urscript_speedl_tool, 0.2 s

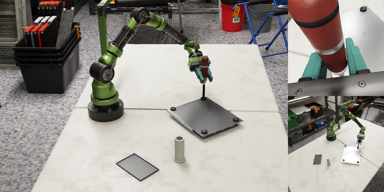R 253 874 1786, 25 45 -86, -96 0 -29, 34. Camera 1019, -2 47 88, 100 4 0

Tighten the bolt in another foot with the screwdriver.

speedl(in_tool([-0.006, 0.002, 0.008, 0.00, 0.00, 0.00]), a=5)
rq_move(255)
